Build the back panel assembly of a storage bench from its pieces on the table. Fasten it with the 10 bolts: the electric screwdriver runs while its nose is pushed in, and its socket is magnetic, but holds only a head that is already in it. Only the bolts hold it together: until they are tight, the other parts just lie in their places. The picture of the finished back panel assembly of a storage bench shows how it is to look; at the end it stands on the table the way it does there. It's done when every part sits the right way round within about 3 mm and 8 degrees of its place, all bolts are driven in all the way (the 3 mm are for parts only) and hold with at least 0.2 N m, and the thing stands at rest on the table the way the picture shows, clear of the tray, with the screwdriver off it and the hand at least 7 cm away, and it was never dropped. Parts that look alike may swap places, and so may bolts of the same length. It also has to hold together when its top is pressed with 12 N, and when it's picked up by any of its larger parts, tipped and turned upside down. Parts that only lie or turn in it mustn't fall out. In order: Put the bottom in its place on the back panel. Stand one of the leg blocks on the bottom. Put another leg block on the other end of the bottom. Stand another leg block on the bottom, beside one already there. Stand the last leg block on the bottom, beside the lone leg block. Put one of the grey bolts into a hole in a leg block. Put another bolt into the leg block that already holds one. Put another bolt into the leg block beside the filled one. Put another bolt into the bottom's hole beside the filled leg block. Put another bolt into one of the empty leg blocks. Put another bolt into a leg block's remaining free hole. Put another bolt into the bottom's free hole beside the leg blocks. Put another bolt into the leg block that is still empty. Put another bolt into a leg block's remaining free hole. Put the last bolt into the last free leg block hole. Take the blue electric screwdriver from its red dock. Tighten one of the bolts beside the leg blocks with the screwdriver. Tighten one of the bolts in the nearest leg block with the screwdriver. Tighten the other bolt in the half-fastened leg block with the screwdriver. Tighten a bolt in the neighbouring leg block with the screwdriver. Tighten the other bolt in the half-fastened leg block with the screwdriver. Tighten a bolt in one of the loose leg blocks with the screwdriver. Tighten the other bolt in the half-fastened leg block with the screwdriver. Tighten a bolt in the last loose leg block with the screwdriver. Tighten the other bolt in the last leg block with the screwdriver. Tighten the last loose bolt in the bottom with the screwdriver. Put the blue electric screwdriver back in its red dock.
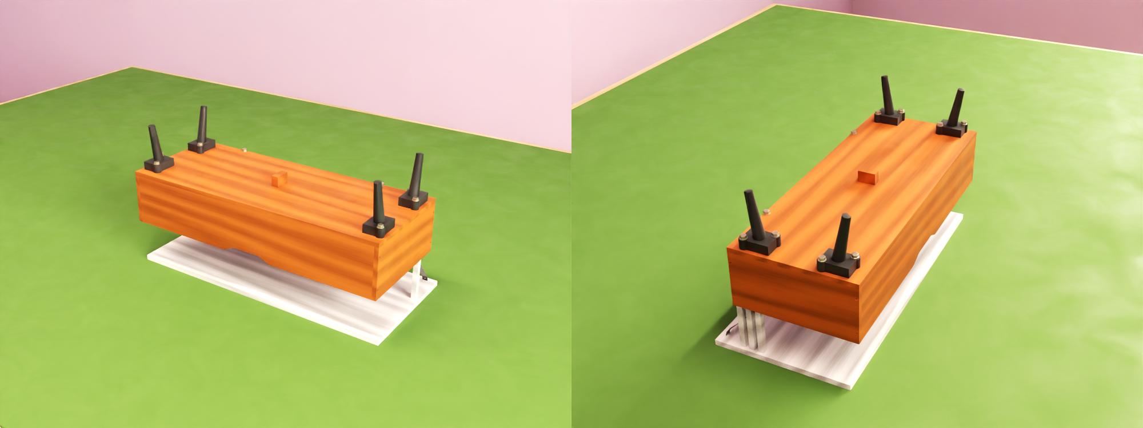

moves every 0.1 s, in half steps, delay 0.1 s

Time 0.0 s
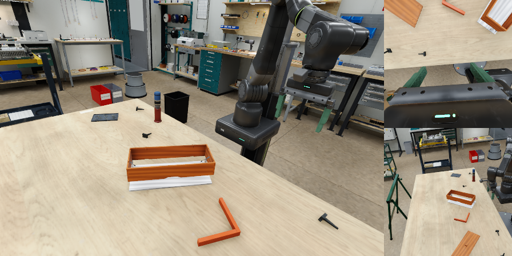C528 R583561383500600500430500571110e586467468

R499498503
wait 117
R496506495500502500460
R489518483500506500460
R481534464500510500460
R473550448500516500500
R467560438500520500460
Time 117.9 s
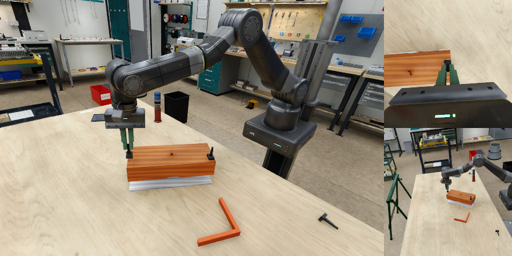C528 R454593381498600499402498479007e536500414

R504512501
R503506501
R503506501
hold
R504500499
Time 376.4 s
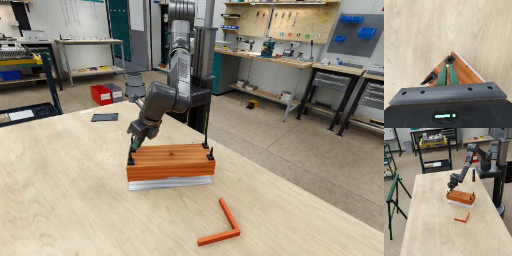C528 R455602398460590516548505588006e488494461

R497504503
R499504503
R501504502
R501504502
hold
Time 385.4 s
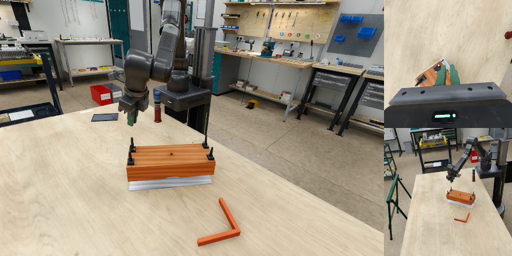C528 R447585414482595527527479594009e478478472

R447530587513482476500
R448528587510484475500
R448528587510484475500
R448528585510482475500
R447530583509482473500
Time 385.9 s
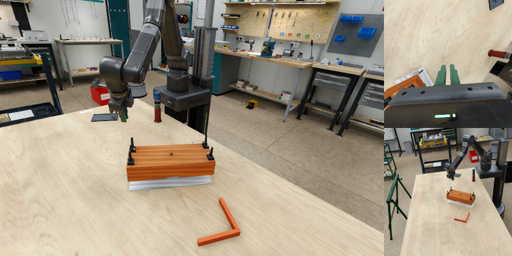C528 R434593434497594534507466594009e467476475

R446528581509484473500
R444526582509484473500
R445526584508484474500
R446526586508484474500
R448526585505484473500
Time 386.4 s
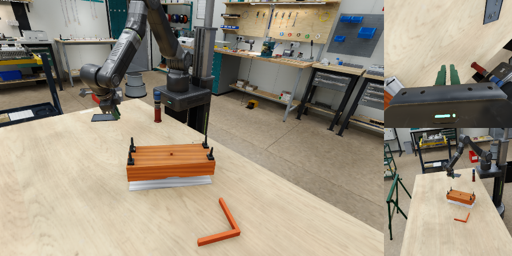C528 R417602459516589543480460589009e447479479

R448528585505484473500
R448528587505484473500
R450526586504484471500
R450526584502484471500
R449526582502486471500
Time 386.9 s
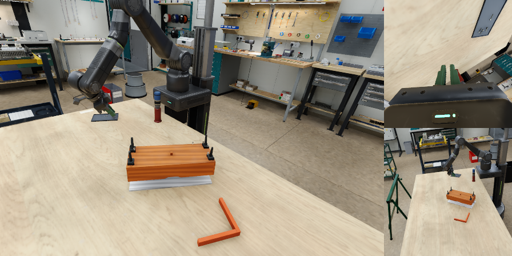C528 R403610482533580550456466583009e428487483

R450526584502486471500
R451526583502486471500
R451524582501486472500
R450524580500488470500
R448524578500488470500
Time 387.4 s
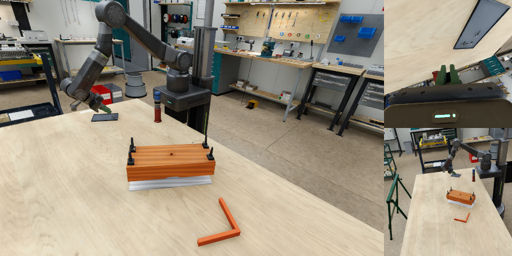C528 R390616502546570555440479577009e413497489

R448526578500488470500
R454532574499490473500
R463538562497490475500
R476536540500492481500
R489530521500496487500
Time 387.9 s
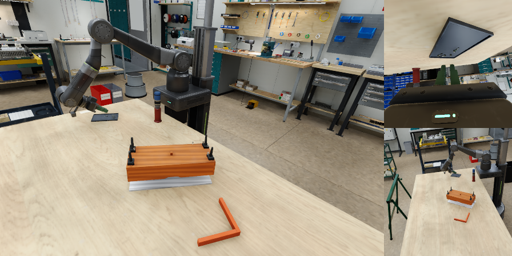C528 R377625521557557559430497571009e396514498

R497516510
hold
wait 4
R502498499
hold
hold
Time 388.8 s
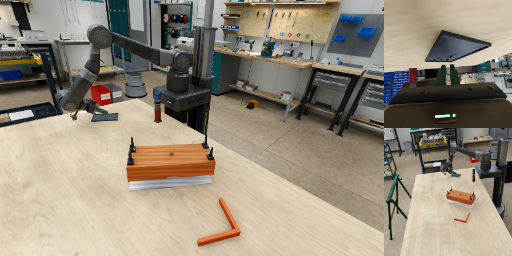C528 R376629522559555559429500570009e393520500

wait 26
R512502510500502500500
R527506527500506500500
R532512531500506500500
R529518528500506500500
R519518517
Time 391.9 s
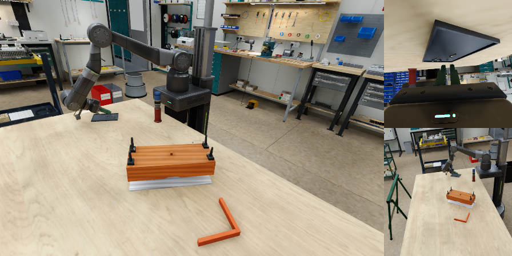C528 R381630527560555558431500572009e392519501

R509512507
R504508501
R502506499
R501506497
R502506499
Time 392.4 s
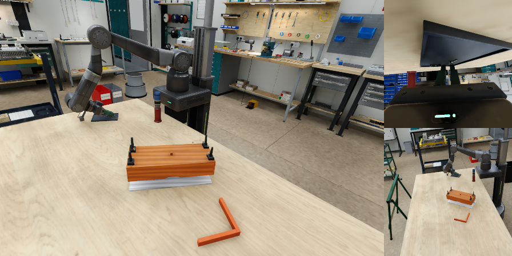C528 R383634529561555557432500573009e391521502

hold
hold
R502502499500500500490
hold
hold
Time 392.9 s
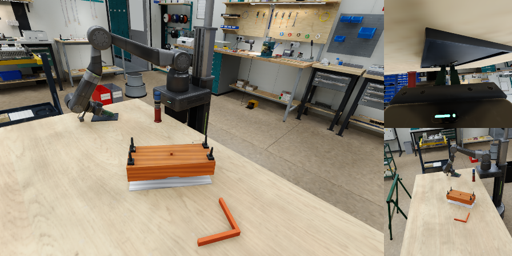C528 R383634528562554557432500573009e391522502

hold
hold
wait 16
R502500499498500501500
R509486490494498500500
R520468474487496498500
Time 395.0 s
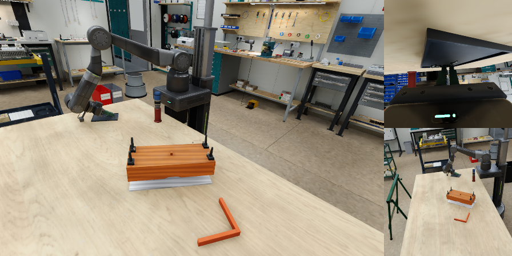C528 R383634528562555557432501573006e391522502

R538460446475492496500
R551466424464488494500
R559470415460484495500
R559472415458482496500
R560472414458482496500
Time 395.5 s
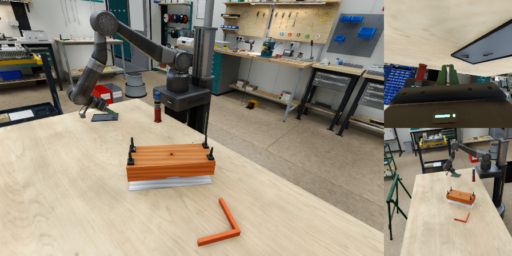C528 R395625510558567546424523561006e402506496

R562470412458480496500
R560470408459480498500
R560468408459478498500
R560470408460478500500
R563474409460478502500
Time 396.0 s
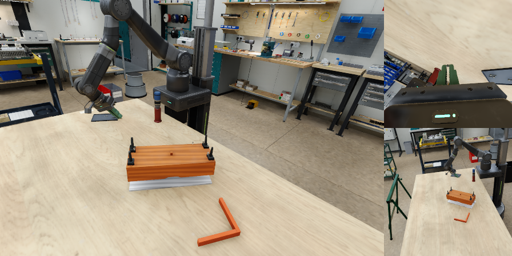C528 R413617483551582527415544529006e423487488

R563474409460476502500
R560472408459476504500
R561472410460476506500
R563470409462474505500
R561470410462472507500
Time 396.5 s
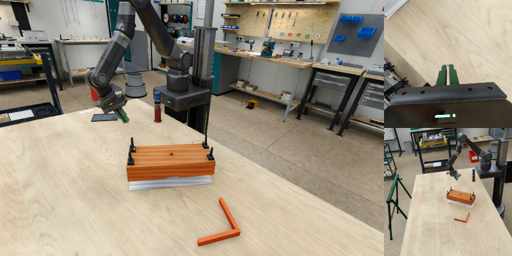C528 R428610461544589508411544495006e437478486

R557470411463474509500
R557468411464474511500
R557466409464474513500
R557466409464472513500
R555466410465472515500
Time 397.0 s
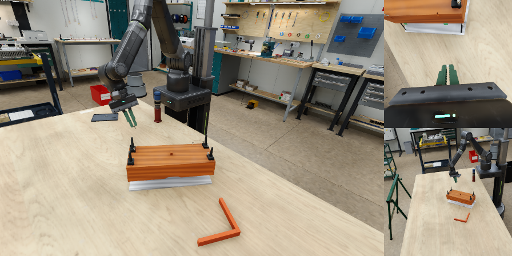C528 R444602436535593488413527459006e454470485

R555468410466474517500
R553468413468474516500
R546484428473480514500
R539506448481486511500
R524524468489492506500
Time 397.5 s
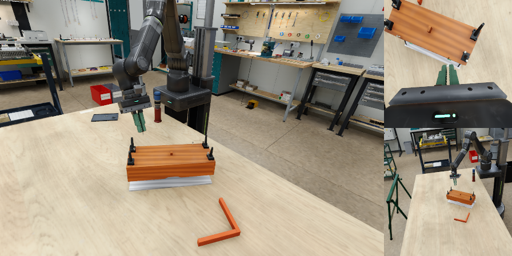C528 R459596412526591468424499435006e468469482

R511530483
R502524495
R501512497
R501506502
R501504502
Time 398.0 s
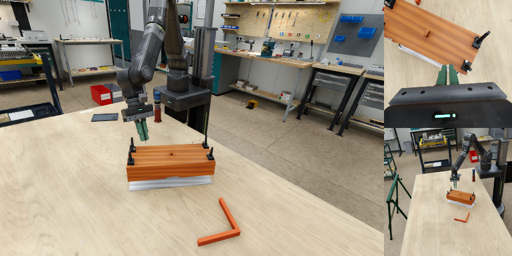C528 R461602409526591467425498434006e469473478

R499504503
R499504503
hold
hold
hold
hold
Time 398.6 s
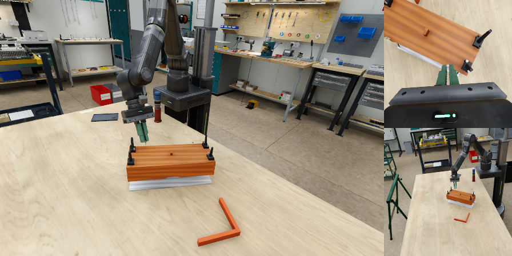C528 R461603409526591467424498435006e468473478

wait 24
R501500504
R502504506
R500506506
R499504503
R498502501
R501502502
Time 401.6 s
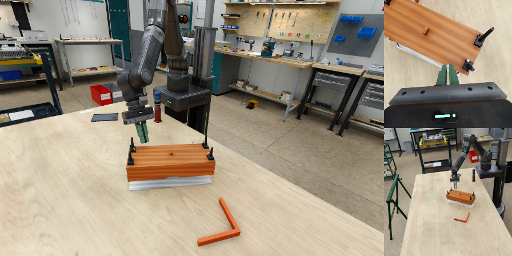C528 R461604409526591467424498435006e468474477

R501504504
R501504502
R501504502
hold
hold
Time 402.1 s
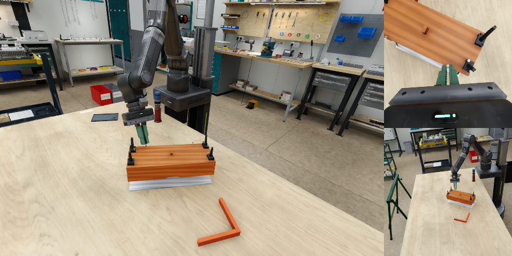C528 R461606409526591467424498434006e468475476

hold
hold
hold
hold
hold
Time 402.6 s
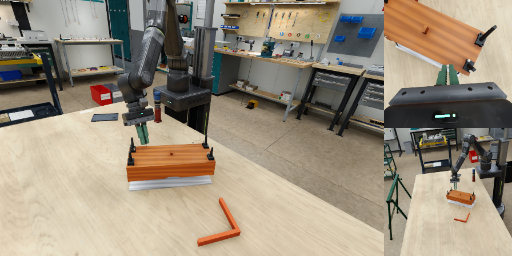C528 R461606409526591467424498435006e468475476

hold
hold
hold
hold
hold
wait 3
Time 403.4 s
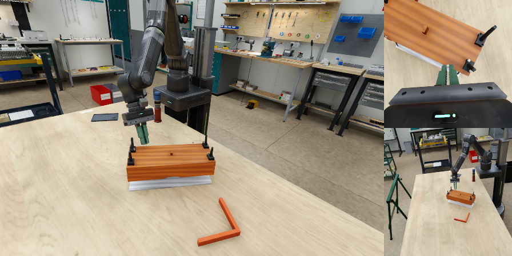C528 R461606409526591467424498435006e468475476

hold
hold
hold
hold
hold
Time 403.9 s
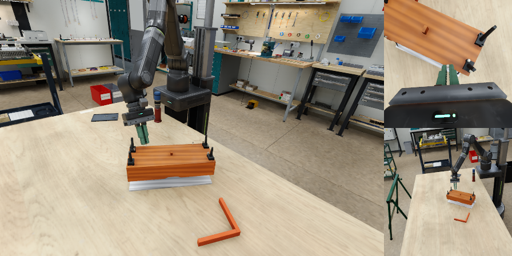C528 R461606409526591467424498435006e468475476

hold
hold
hold
hold
hold
hold
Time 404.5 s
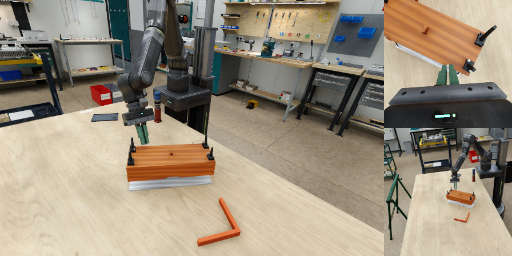C528 R461606409526591467424498435006e468475476

hold
R499500504
R499502504
hold
hold
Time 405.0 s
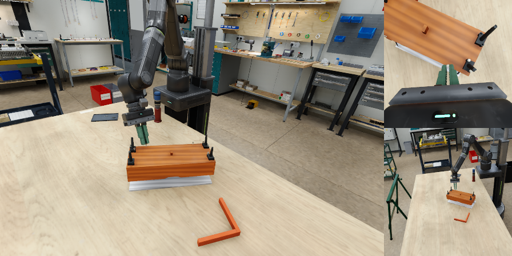C528 R461606410526591467424498434006e468475476

hold
hold
R501498502
hold
hold
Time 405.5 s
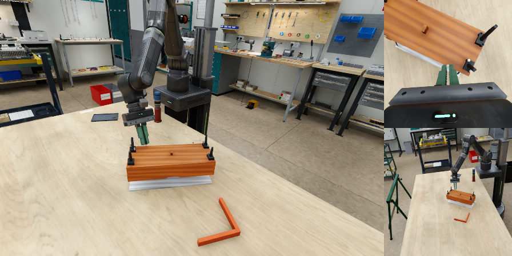C528 R461606410526591467424498435006e468475476

hold
hold
hold
hold
hold
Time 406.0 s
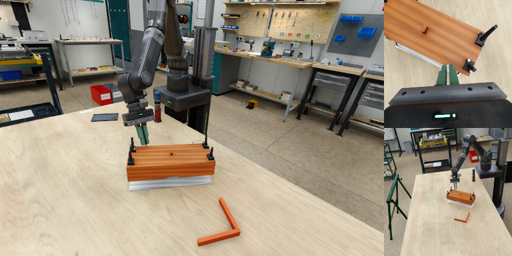C528 R461606410526591467424498435006e468475476

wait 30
R501498502500500500515
R501498502500500500504
hold
R495484510
R486468520501504497500
R469472543505516492500
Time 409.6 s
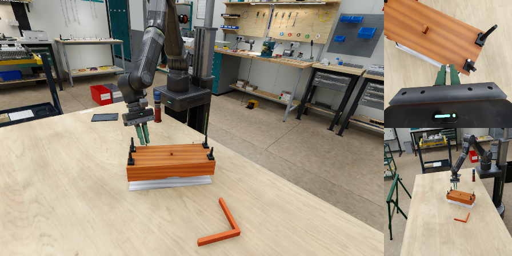C528 R461605410526591467424498434010e468474477

R452494568514532484500
R444512582518542481500
R439520584520546480500
R440522586522546479500
R440520586522546479500
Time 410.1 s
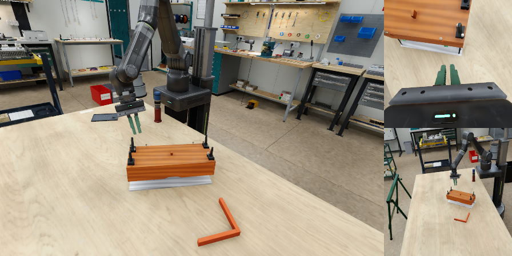C528 R448605427529591470409516461010e458470483

R441518585523548481500
R443520589525548482500
R443522589525546482500
R443524589524546483500
R442522587525548482500
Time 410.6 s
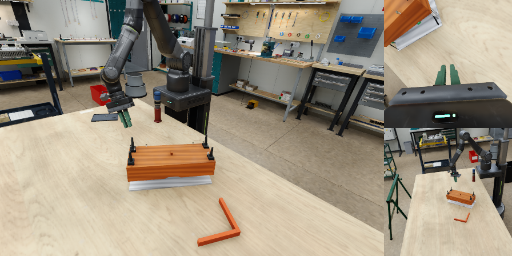C528 R431611451534591476408537509010e442472489

R441520585526548484500
R443522584526546484500
R446526586526546484500
R443526584529546485500
R440524586529546487500
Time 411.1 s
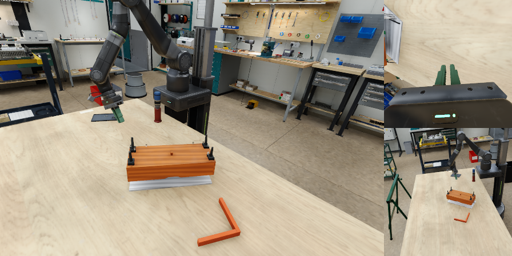C528 R415617474540590481430543557010e424477497

R438522586529546487500
R440522588529546487500
R441520585530546489500
R440520581530546489500
R442520581530544489500
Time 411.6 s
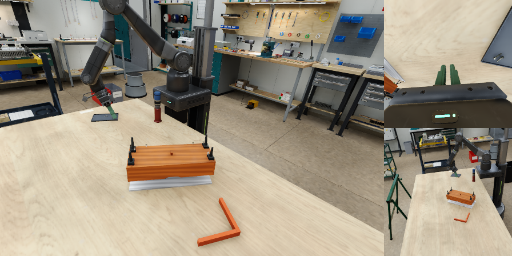C528 R398624497544589487468529590010e407485509

R442518581531544491500
R449516571527538492500
R458514560523530494500
R472510540516522496500
R485506523510512498500
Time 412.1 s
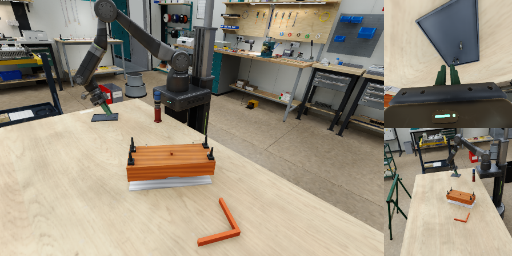C528 R383629518549587492507505600010e395494520

R493502511
R499498503502502499500
R502498499
hold
hold
